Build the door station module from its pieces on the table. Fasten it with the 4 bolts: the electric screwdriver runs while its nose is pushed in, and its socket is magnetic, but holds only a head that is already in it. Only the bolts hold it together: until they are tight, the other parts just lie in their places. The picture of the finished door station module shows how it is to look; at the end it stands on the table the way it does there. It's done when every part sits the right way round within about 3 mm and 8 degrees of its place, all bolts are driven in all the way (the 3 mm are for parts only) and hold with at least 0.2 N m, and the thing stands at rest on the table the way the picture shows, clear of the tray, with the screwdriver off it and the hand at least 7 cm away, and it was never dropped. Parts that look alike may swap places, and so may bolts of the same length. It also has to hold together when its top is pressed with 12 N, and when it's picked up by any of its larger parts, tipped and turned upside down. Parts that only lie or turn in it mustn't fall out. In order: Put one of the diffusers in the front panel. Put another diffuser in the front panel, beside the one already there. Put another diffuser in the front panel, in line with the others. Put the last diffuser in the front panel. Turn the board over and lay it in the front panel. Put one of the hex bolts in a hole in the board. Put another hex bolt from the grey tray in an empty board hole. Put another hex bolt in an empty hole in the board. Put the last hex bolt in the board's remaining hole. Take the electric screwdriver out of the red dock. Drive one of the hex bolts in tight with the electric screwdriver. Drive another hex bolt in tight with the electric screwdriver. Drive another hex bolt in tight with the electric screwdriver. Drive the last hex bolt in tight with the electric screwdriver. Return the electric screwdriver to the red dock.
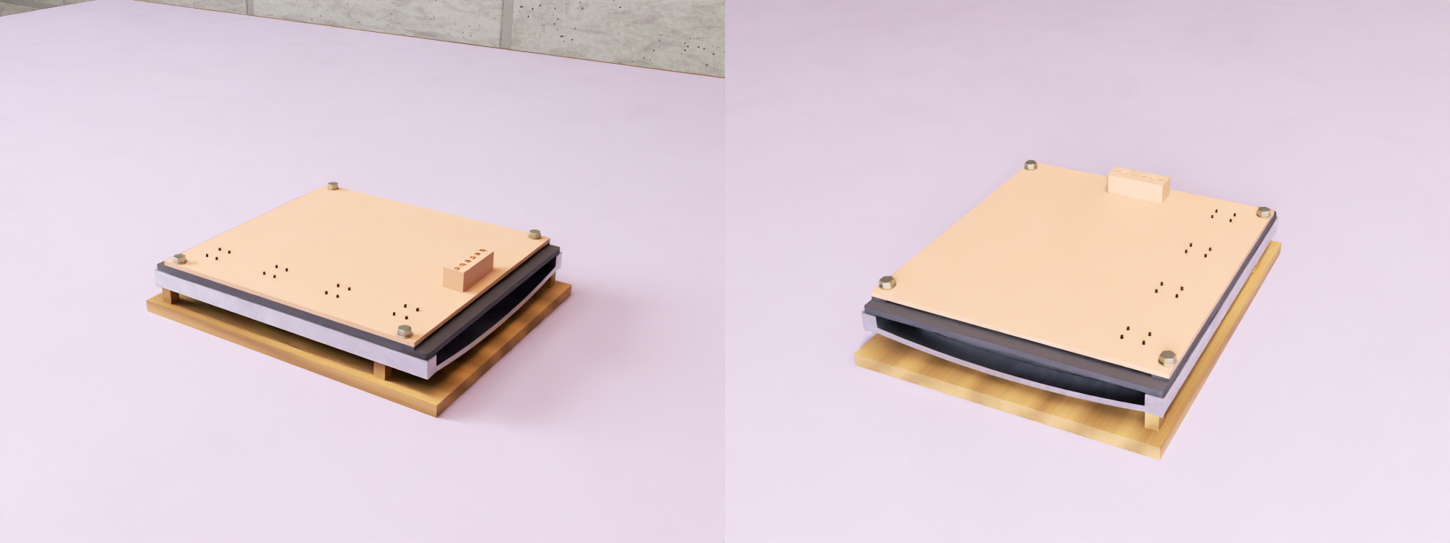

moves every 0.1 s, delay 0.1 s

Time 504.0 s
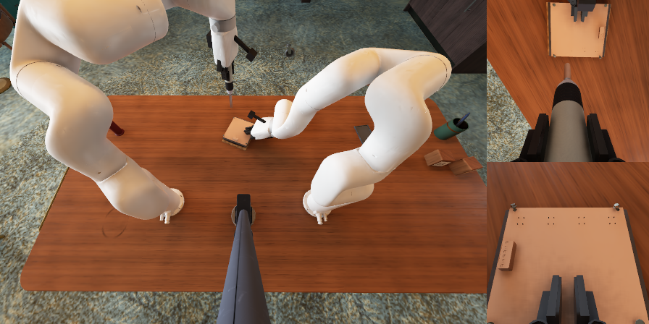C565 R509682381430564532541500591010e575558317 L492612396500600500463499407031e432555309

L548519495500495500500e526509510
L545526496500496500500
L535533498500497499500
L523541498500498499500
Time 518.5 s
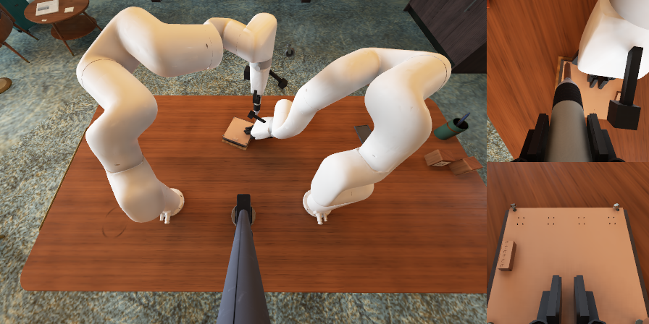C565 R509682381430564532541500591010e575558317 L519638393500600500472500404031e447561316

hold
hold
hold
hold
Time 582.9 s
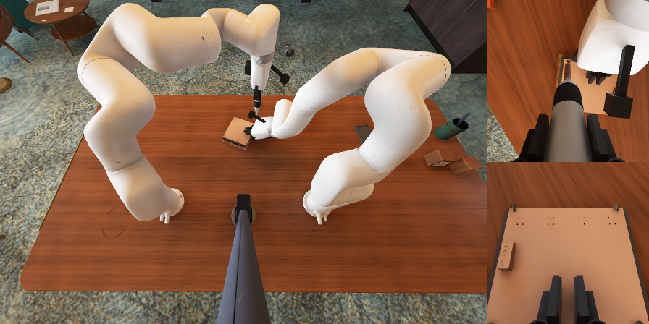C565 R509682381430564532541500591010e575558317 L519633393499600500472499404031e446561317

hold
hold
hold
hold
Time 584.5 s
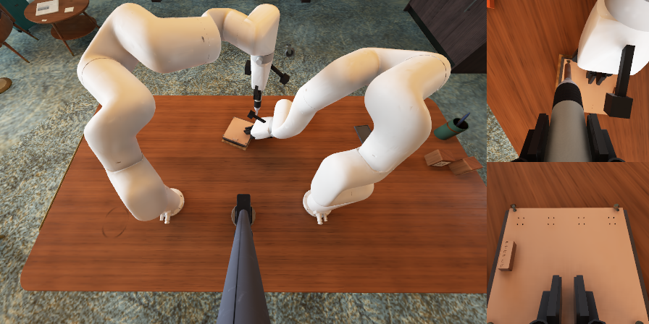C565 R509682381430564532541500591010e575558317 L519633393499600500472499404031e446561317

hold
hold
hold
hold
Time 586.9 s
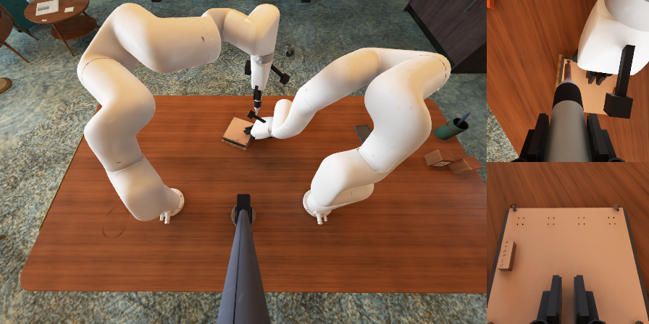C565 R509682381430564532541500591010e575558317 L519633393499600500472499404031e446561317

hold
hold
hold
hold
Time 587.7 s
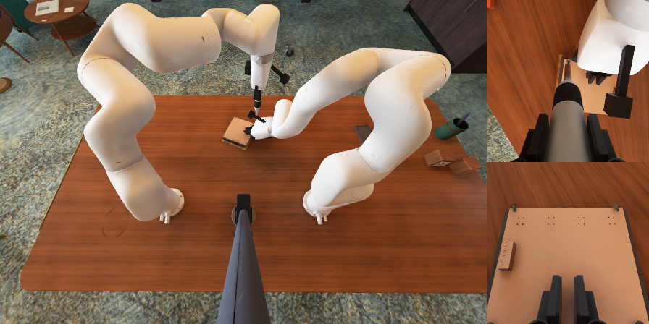C565 R509682381430564532541500591010e575558317 L519633393499600500472499404031e446561317

hold
hold
hold
hold
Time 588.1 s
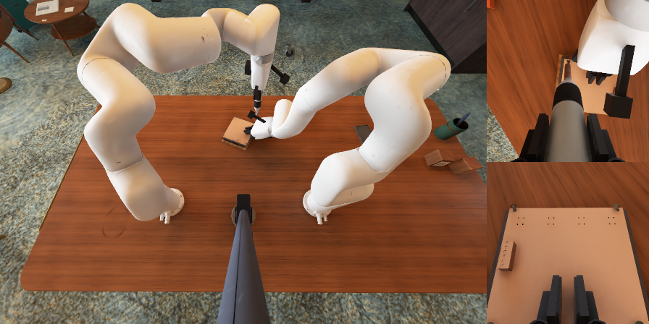C565 R509682381430564532541500591010e575558317 L519633393499600500472499404031e446561317

hold
hold
hold
hold
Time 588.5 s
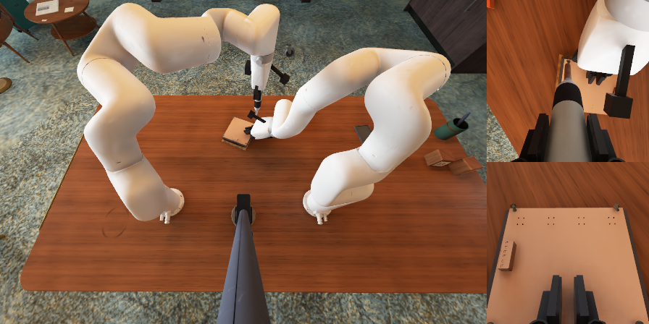C565 R509682381430564532541500591010e575558317 L519633393499600500472499404031e446561317

hold
hold
hold
hold
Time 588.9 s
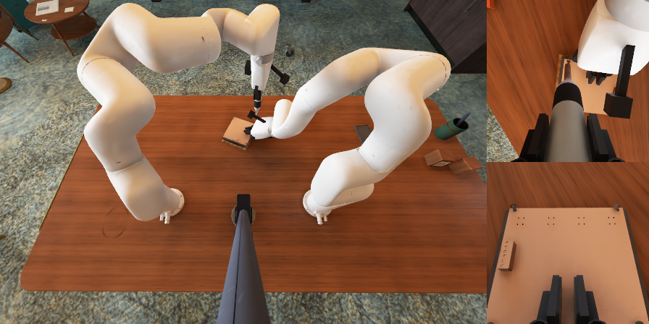C565 R509682381430564532541500591010e575558317 L519633393499600500472499404031e446561317

hold
hold
hold
hold
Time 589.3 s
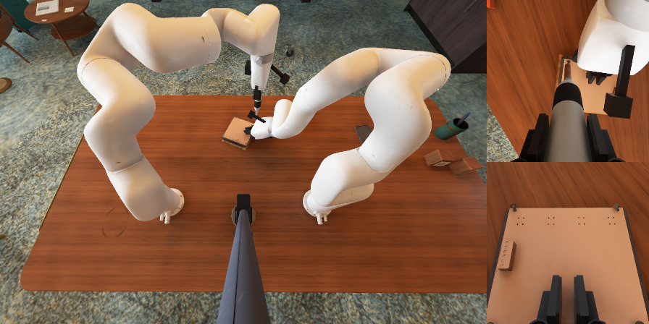C565 R509682381430564532541500591010e575558317 L519633393499600500472499404031e446561317

hold
hold
hold
hold
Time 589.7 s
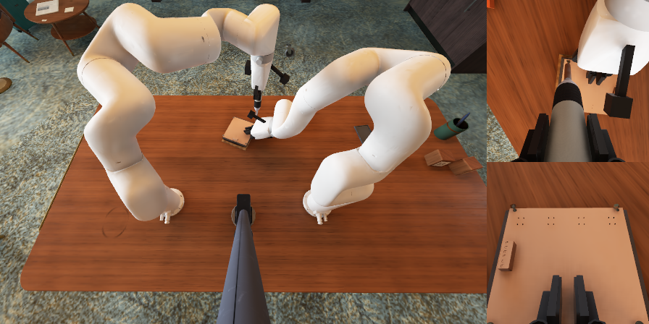C565 R509682381430564532541500591010e575558317 L519633393499600500472499404031e446561317

hold
hold
L499502500
L499508499
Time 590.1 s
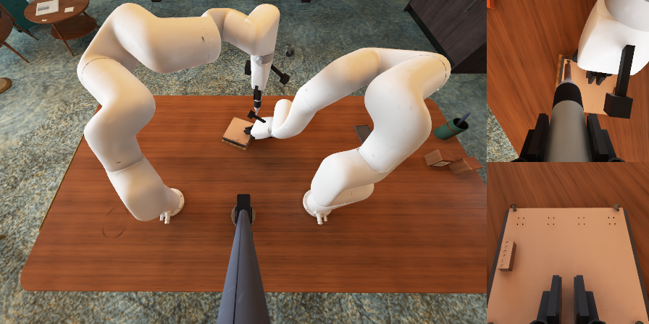C565 R509682381430564532541500591010e575558317 L519633393499600500472499404031e446561317

L499512499
L499513498
L500509499
hold
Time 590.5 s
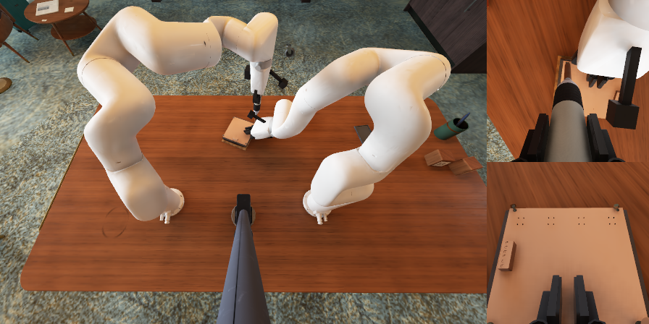C565 R509682381430564532541500591010e575558317 L519639393499600499472499404031e446561317

hold
hold
hold
hold
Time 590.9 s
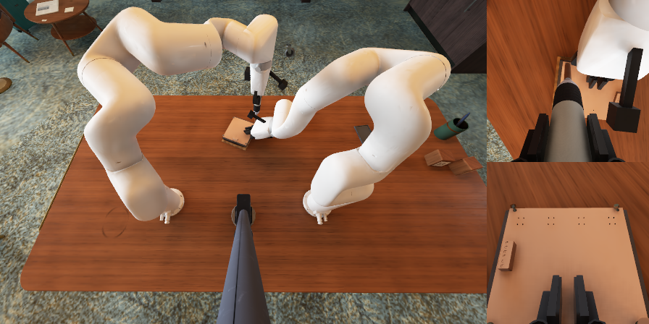C565 R509682381430564532541500591010e575558317 L519639393499600499472499404031e446561317

hold
hold
hold
hold
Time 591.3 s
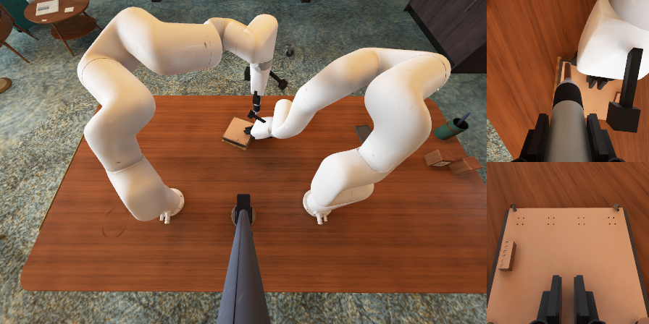C565 R509682381430564532541500591010e575558317 L519639393499600500472499404031e446561317

hold
hold
hold
hold
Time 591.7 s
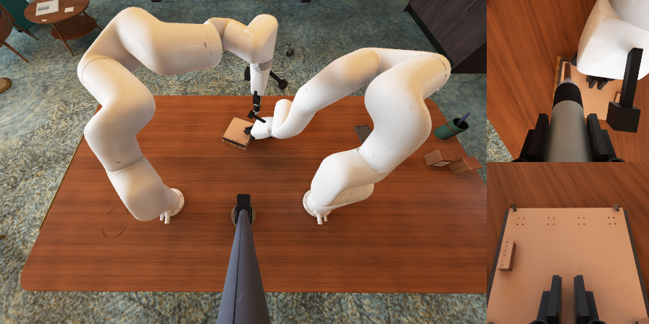C565 R509682381430564532541500591010e575558317 L519639393499600500472499404031e446561317

hold
hold
hold
hold
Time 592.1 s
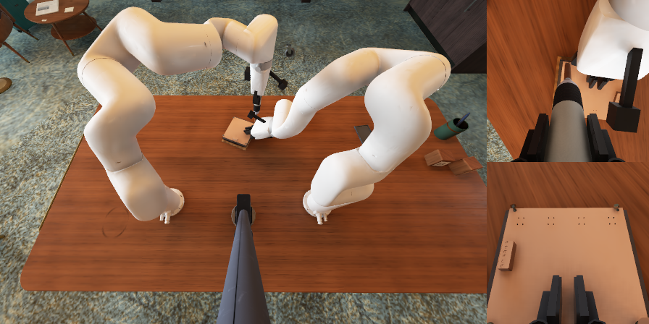C565 R509682381430564532541500591010e575558317 L519639393499600500472499404031e446561317

hold
hold
hold
hold
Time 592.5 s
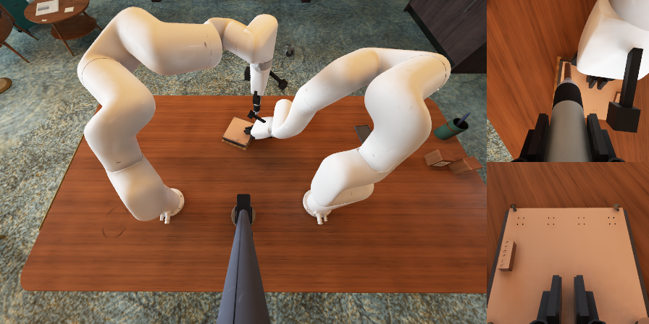C565 R509682381430564532541500591010e575558317 L519639393499600500472499404031e446561317

hold
hold
hold
hold
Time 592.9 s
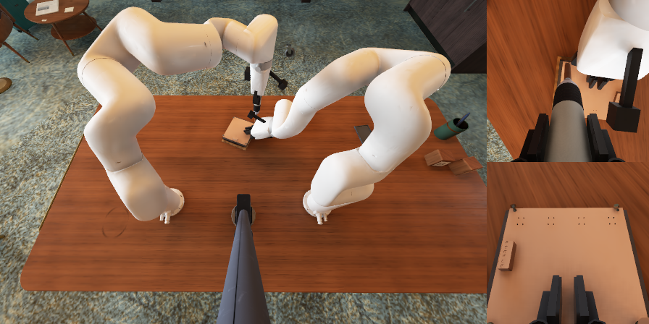C565 R509682381430564532541500591010e575558317 L519639393499600500472499404031e446561317

hold
hold
hold
hold
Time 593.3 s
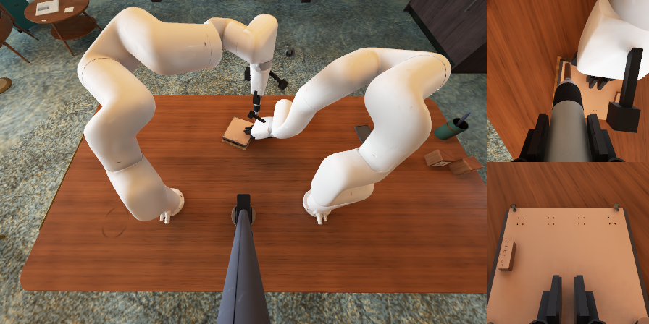C565 R509682381430564532541500591010e575558317 L519639393499600500472499404031e446561317

hold
hold
hold
hold
hold
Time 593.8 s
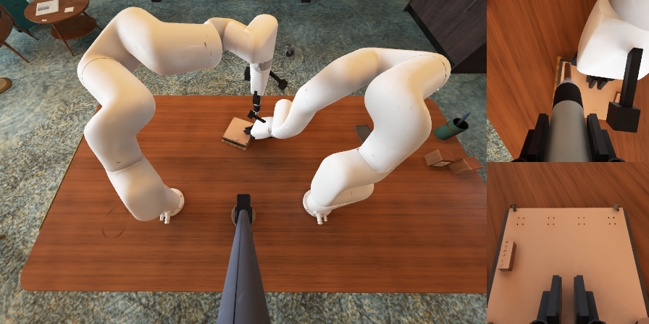C565 R509682381430564532541500591010e575558317 L519639393499600500472499404031e446561317

hold
hold
hold
hold
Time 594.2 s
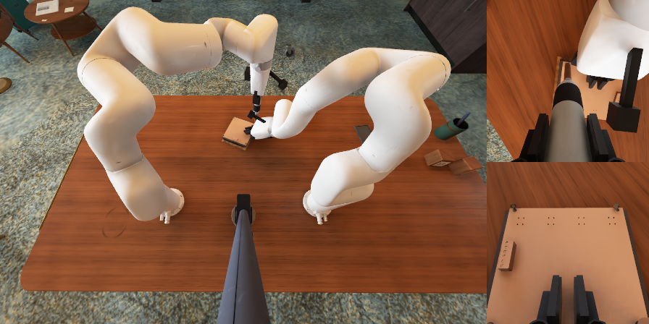C565 R509682381430564532541500591010e575558317 L519639393499600500472499404031e446561317

hold
hold
hold
hold
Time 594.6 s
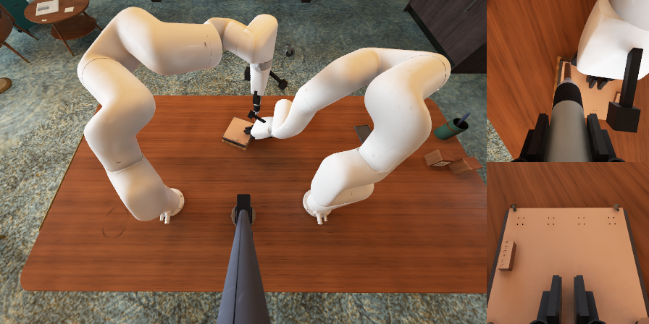C565 R509682381430564532541500591010e575558317 L519639393499600500472499404031e446561317

hold
hold
hold
hold
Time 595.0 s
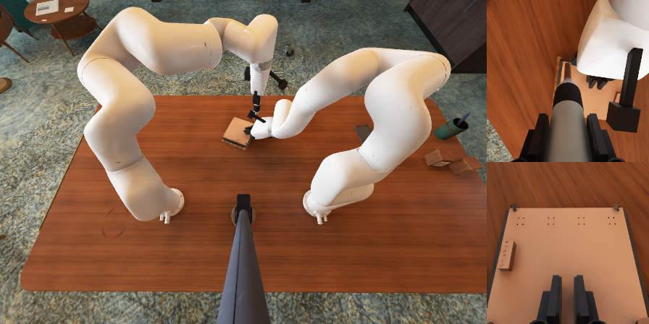C565 R509682381430564532541500591010e575558317 L519639393499600500472499404031e446561317

hold
hold
hold
hold
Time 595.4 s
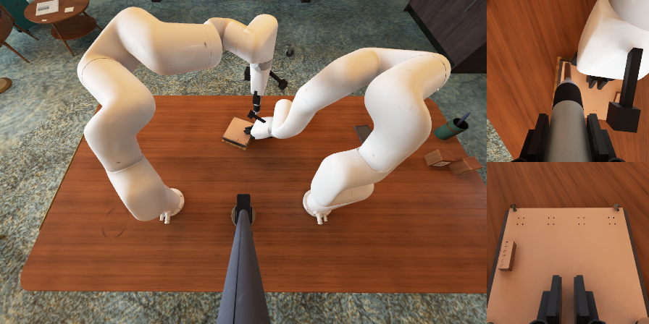C565 R509682381430564532541500591010e575558317 L519639393499600500472499404031e446561317

hold
hold
hold
hold
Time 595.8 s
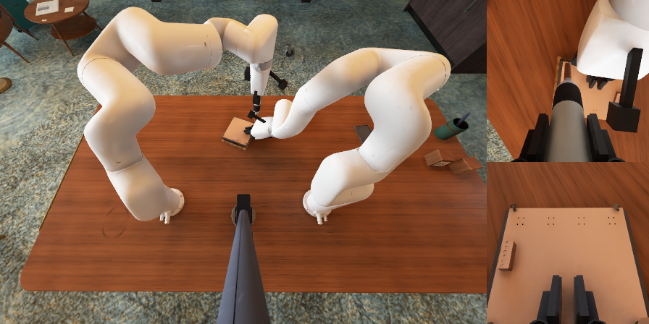C565 R509682381430564532541500591010e575558317 L519639393499600500472499404031e446561317

hold
hold
hold
hold
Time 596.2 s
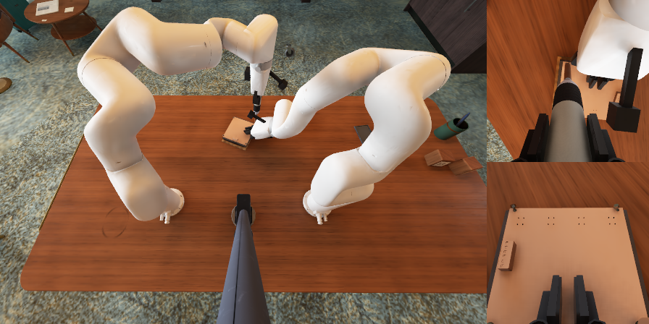C565 R509682381430564532541500591010e575558317 L519639393499600500472499404031e446561317

hold
hold
hold
L500498500
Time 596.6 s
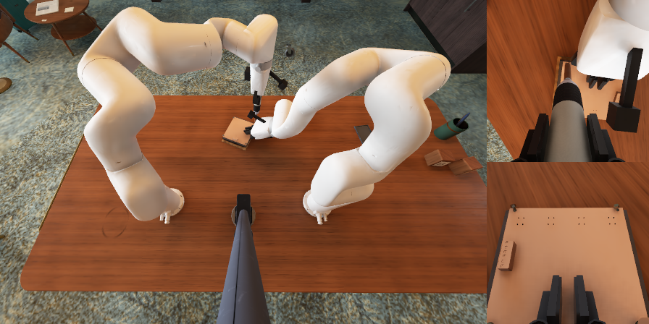C565 R509682381430564532541500591010e575558317 L519639393499600500472499404031e446561317

L500493501
L501487501
L501484501
L500487500
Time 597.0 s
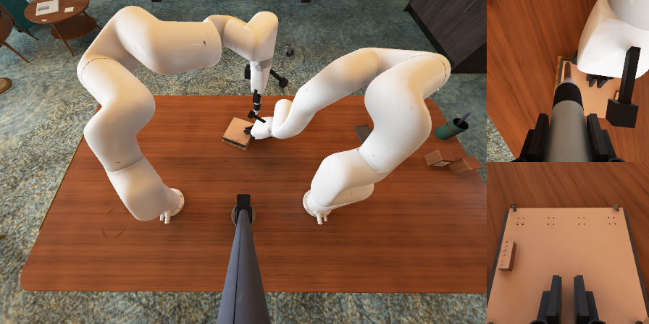C565 R509682381430564532541500591010e575558317 L519636393500600500472500404031e446561317

L500492501
hold
hold
hold
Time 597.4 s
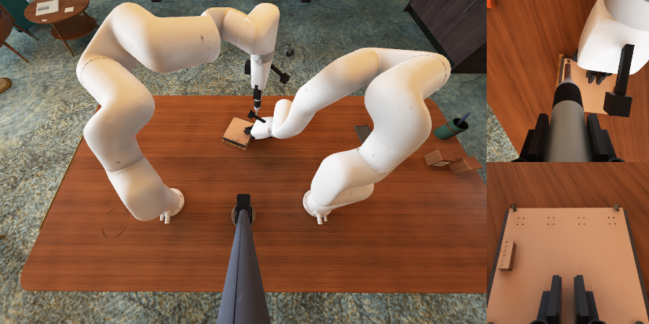C565 R509682381430564532541500591010e575558317 L519633393499600500472499404031e446561317

hold
hold
hold
hold
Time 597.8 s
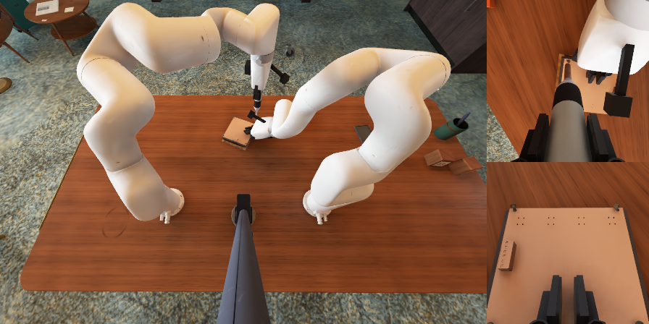C565 R509682381430564532541500591010e575558317 L519633393499600499472499404031e446561317

hold
hold
hold
hold
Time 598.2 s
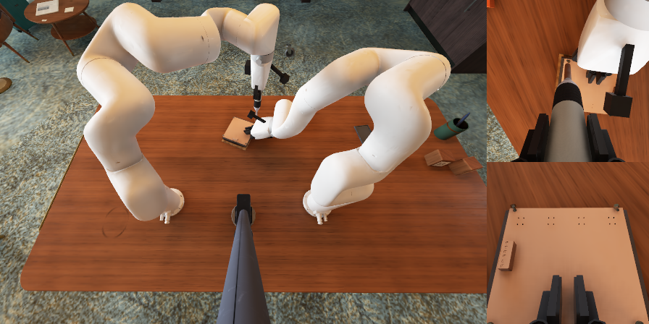C565 R509682381430564532541500591010e575558317 L519633393499600500472499404031e446561317

hold
hold
hold
hold
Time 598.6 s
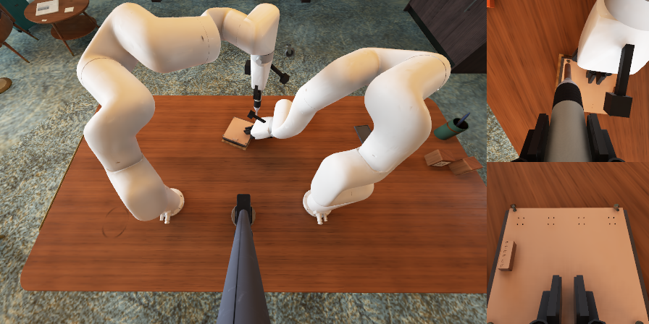C565 R509682381430564532541500591010e575558317 L519633393499600500472499404031e446561317

hold
hold
hold
hold
